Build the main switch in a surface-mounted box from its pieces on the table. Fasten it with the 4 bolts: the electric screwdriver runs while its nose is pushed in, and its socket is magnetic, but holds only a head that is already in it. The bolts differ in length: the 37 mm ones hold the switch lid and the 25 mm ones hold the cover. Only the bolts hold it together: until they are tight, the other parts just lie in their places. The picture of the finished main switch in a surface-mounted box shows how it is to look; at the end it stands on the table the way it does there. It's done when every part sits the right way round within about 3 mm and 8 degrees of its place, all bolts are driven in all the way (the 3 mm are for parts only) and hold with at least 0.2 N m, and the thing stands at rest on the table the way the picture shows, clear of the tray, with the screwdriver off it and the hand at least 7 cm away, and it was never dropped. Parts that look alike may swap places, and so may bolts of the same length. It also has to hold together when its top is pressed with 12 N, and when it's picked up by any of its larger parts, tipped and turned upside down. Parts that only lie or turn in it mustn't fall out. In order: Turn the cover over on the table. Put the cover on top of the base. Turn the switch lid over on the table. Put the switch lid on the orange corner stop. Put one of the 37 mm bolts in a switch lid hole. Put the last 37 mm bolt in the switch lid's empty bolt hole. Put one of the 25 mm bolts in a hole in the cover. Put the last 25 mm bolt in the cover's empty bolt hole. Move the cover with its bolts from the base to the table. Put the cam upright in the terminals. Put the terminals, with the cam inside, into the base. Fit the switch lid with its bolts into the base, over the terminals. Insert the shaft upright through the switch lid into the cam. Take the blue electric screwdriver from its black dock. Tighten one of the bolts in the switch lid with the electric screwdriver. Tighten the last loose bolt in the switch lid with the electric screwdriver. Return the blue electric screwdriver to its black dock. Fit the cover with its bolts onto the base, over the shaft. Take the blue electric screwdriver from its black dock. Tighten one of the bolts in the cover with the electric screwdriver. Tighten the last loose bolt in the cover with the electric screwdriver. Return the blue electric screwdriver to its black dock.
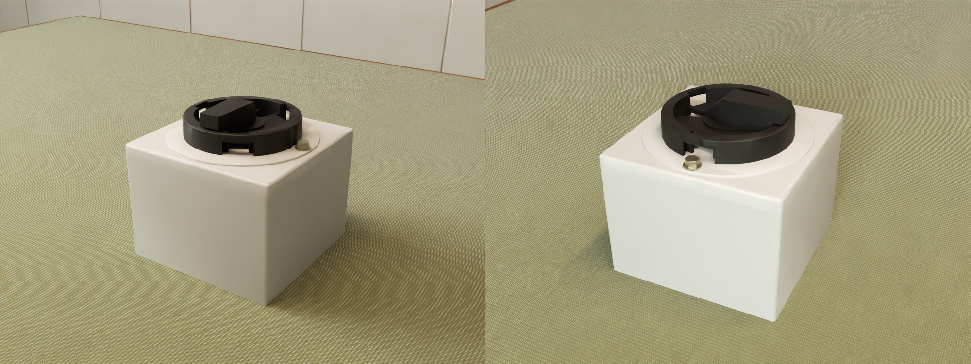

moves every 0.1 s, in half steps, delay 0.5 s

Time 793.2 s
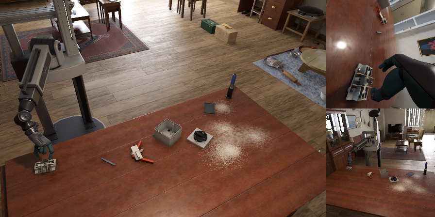C541 R347761449490587452597498477067t515508622i524590623m506590623r491531577l482532569e322709500

R508500496514536491500t502524495i499486499m500487498r500499496l502499496
R509502494514536491500t501518495i499489498m500489498r500499496l502500496
R509502494513534489500t500506499i500494499r500499496l501499496
R508500496513534489500t498483504i501508500m500506502r500501503l499501506
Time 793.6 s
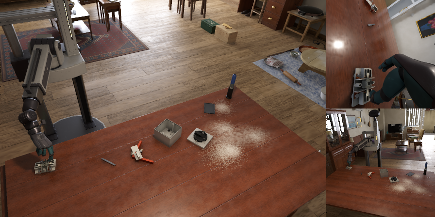C541 R349761449483593468587498450050t516517622i523581624m506583623r491531576l482532568e328707500

R508500496511536488500t498480505r500501503
R508502496511536488500
R508502496509536487500r500501502
R508502496508534486500
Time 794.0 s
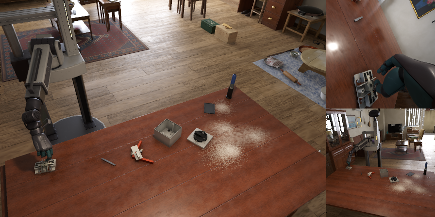C541 R351762449484597482571499429019t517535618i522568622m506570620r491530572l483531563e332706498

R507502497508534486500
R505502496508534486500
R505502496507530487500
R504502498504522491500
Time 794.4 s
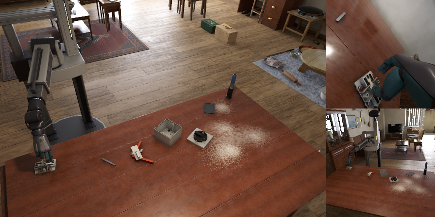C541 R352762449489599492553499415046t515517622i523578623m506579623r491531577l482532570e335706498

R503500500502512494500
R501500498
hold
hold
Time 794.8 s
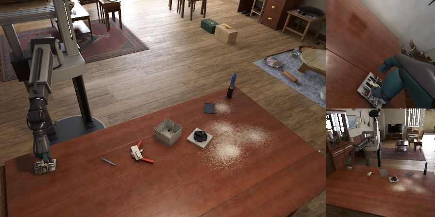C541 R354762448498600499531500405047t515516622i523578623m506579623r491532578l482532570e337706497

hold
hold
hold
hold
hold
